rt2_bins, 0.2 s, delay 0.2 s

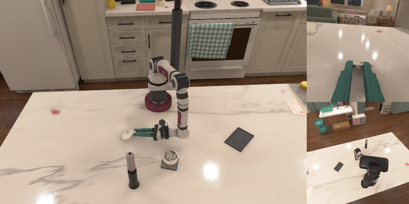R 290 -131 51, -18 -97 -14, -98 18 0, 17. Camera 1133 -48 964, -77 1 -64, 3 100 -2

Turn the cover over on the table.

0 129 131 118 156 123 128 218
